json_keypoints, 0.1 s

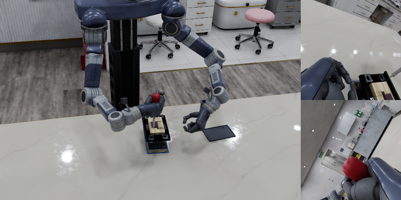R 463 -18 305, -66 72 22, 73 68 -1, 0, tips 35 63 103, 19 36 71, 6 36 68, -9 32 63, -22 31 60. L 503 85 120, -39 -79 -47, -92 30 27, 6, tips 17 -32 106, 18 -62 108, 6 -44 74, -10 -40 66, -21 -39 59. Base. Camera 1620 -558 1149, -76 32 -57, 38 93 2
{"right": {"points": [542.7, -104.3, 278.1, 456.1, -25.0, 304.8, 470.8, -11.4, 304.7], "thumb": [34.9, 62.6, 103.0], "index": [19.1, 35.7, 70.7], "middle": [5.8, 36.4, 68.2], "ring": [-9.1, 32.4, 62.9], "little": [-21.6, 31.4, 60.0]}, "left": {"points": [550.4, 180.4, 176.5, 491.3, 89.3, 123.9, 514.8, 81.7, 116.9], "thumb": [17.2, -32.2, 106.3], "index": [18.1, -61.9, 108.3], "middle": [6.5, -43.8, 73.9], "ring": [-9.6, -40.5, 65.8], "little": [-21.3, -38.9, 59.5]}, "base": [0.0, 0.0, 0.000]}

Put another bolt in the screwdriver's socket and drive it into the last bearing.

{"right": {"points": [527.9, -115.9, 277.6, 431.1, -46.0, 293.2, 444.2, -31.0, 294.6], "thumb": [34.0, 64.5, 102.1], "index": [21.7, 44.6, 54.9], "middle": [6.1, 45.3, 56.2], "ring": [-11.0, 43.5, 54.3], "little": [-21.1, 41.3, 48.0]}, "left": {"points": [546.9, 164.6, 199.2, 488.2, 86.6, 128.0, 512.0, 75.9, 125.1], "thumb": [17.2, -31.4, 106.4], "index": [18.1, -62.3, 108.2], "middle": [6.5, -44.1, 74.3], "ring": [-9.6, -39.8, 65.1], "little": [-21.3, -39.1, 59.1]}, "base": [0.0, 0.2, 0.000]}
